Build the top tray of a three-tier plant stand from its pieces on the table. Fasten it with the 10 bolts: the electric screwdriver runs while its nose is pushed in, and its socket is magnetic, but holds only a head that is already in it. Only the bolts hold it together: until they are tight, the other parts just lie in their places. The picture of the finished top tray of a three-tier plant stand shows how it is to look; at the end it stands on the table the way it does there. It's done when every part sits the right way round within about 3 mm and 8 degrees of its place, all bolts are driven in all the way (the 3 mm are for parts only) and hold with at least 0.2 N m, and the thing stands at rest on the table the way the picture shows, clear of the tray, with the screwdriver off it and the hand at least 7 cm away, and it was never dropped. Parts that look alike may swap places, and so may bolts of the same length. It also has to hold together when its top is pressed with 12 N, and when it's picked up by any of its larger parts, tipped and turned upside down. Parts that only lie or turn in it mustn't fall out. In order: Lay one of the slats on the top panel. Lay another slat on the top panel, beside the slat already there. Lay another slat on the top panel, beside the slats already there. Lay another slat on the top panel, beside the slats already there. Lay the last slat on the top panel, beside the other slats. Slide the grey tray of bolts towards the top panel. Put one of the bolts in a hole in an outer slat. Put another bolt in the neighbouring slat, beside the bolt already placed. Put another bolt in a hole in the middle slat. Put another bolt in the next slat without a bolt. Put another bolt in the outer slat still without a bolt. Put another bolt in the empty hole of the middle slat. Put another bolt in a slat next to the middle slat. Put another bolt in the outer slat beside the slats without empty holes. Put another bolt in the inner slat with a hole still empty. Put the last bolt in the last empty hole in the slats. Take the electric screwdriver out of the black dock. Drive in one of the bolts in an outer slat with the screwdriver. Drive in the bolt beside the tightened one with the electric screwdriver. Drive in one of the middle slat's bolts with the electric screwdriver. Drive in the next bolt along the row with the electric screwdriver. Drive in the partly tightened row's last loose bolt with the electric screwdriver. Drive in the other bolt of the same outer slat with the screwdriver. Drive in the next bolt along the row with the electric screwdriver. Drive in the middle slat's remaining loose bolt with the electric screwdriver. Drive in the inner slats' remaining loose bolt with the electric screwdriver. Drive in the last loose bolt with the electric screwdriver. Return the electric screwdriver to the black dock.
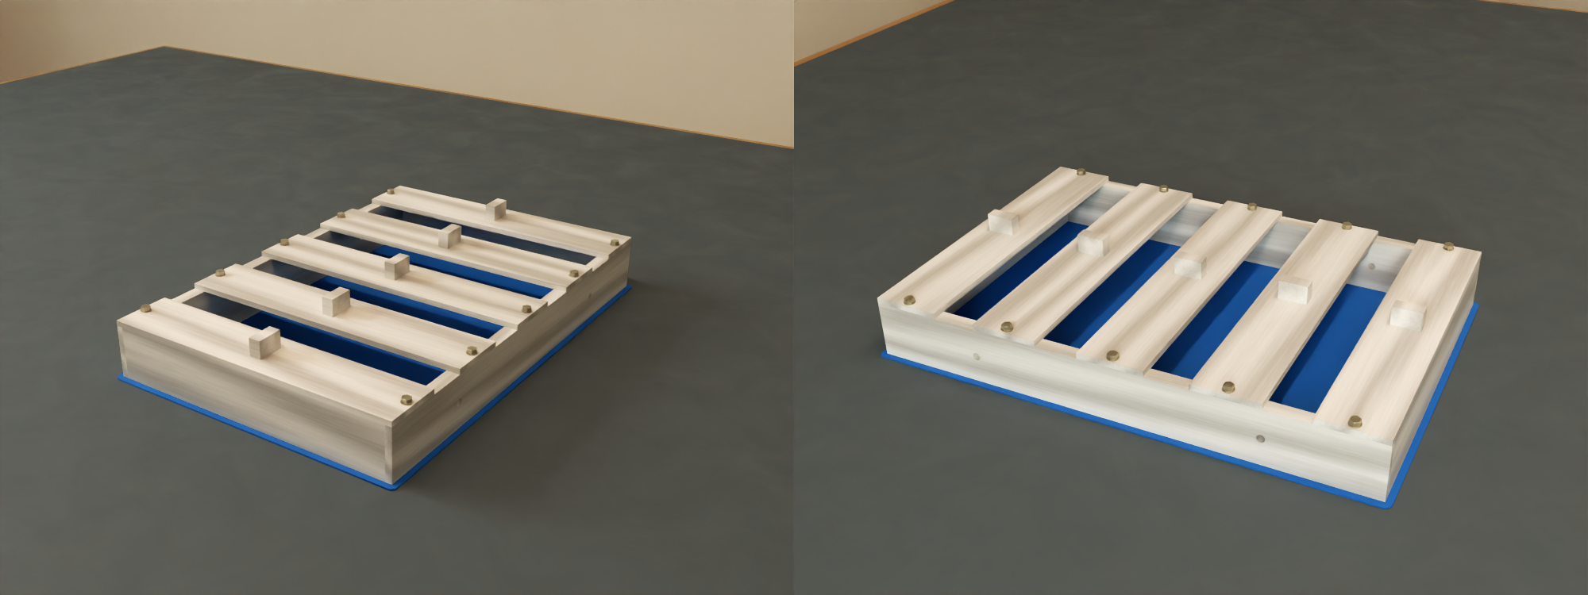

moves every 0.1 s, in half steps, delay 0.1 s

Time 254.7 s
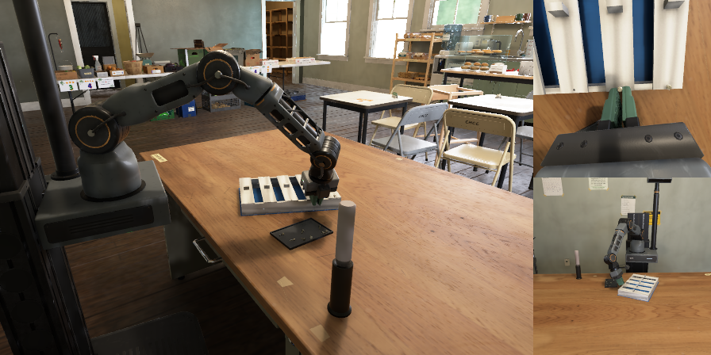C522 R535617485495590543597495522006e472519458

hold
hold
hold
hold
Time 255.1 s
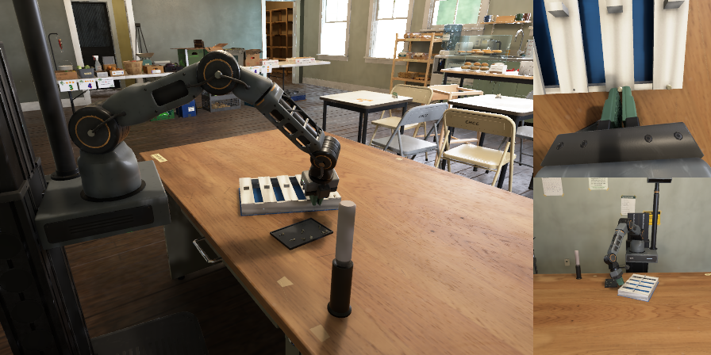C522 R535617485495590543597495522006e472519458

hold
hold
hold
hold
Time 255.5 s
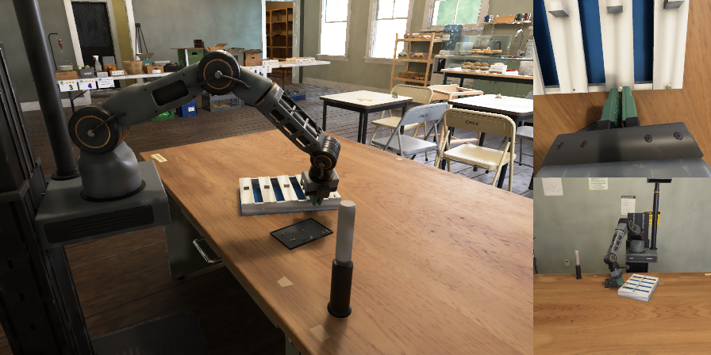C522 R535617485495590543597495522006e472519458

hold
hold
hold
hold
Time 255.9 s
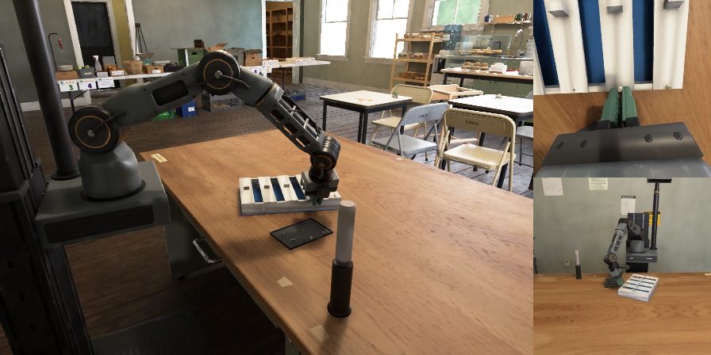C522 R535617485495590543597495522006e472519458

hold
hold
hold
hold
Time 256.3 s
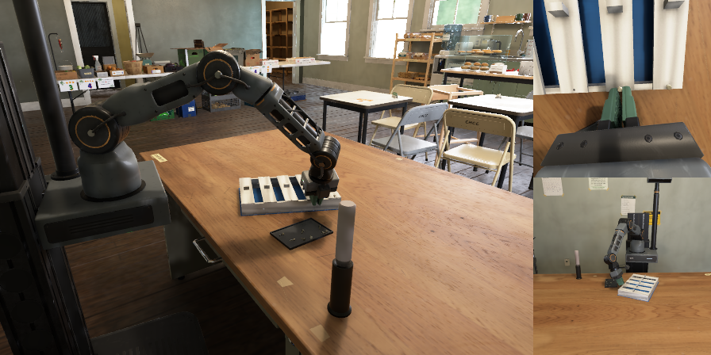C522 R535617485495590543597495522006e472519458

hold
hold
hold
hold
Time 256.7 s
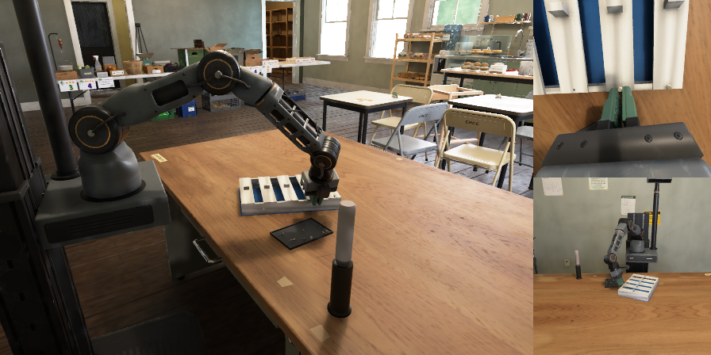C522 R535617485495590543597495522006e472519458

hold
hold
hold
hold
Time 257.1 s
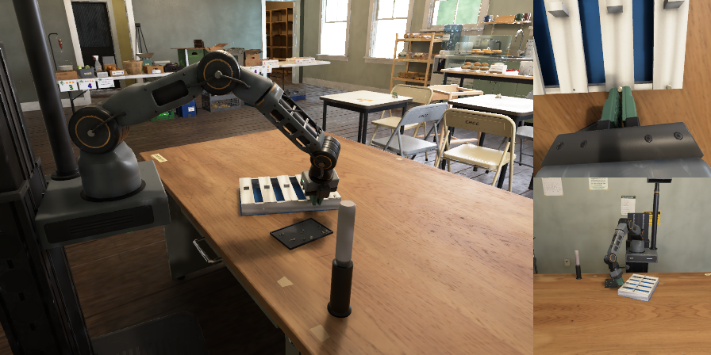C522 R535617485495590543597495522006e472519458

hold
hold
hold
hold
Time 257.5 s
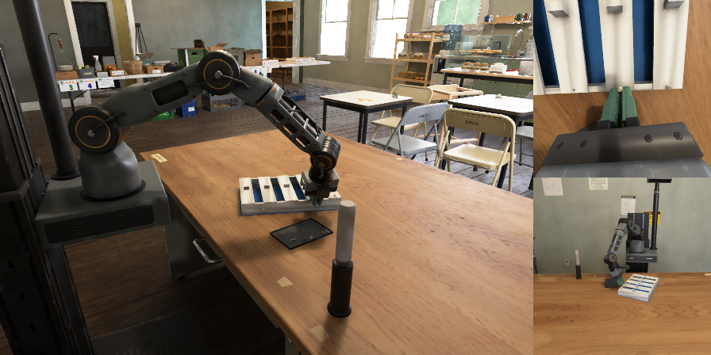C522 R535617485495590543597495522006e472519458

hold
hold
hold
hold
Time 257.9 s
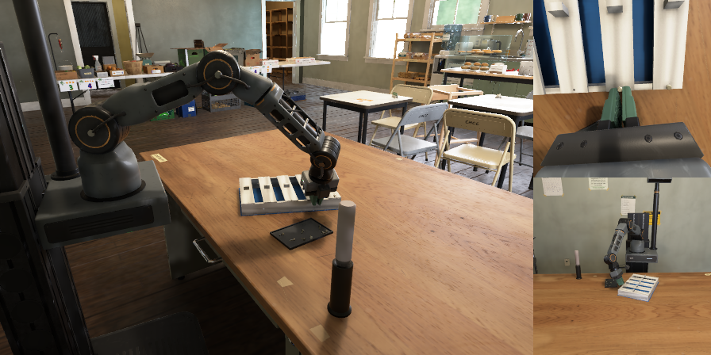C522 R535617485495590543597495522006e472519458

hold
hold
hold
hold
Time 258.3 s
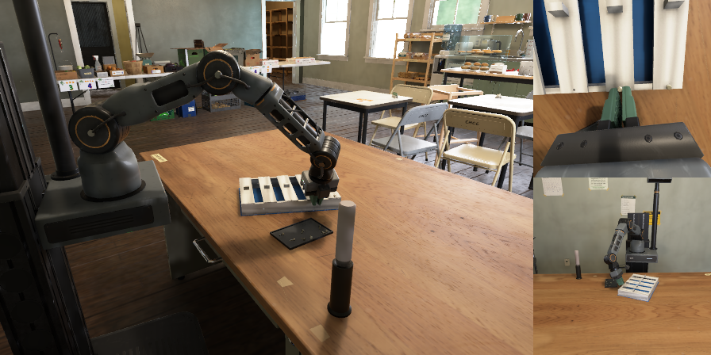C522 R535617485495590543597495522006e472519458

hold
hold
hold
hold
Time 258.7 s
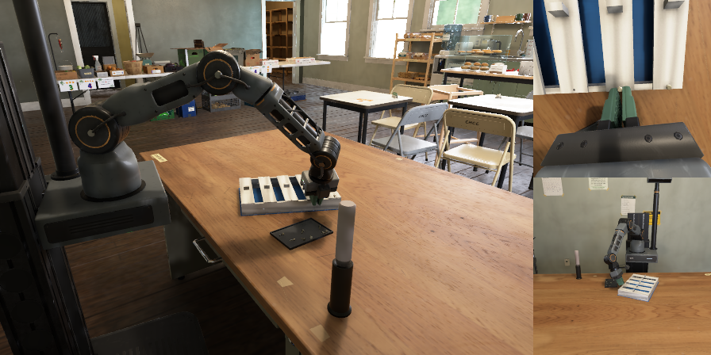C522 R535617485495590543597495522006e472519458

hold
hold
hold
hold
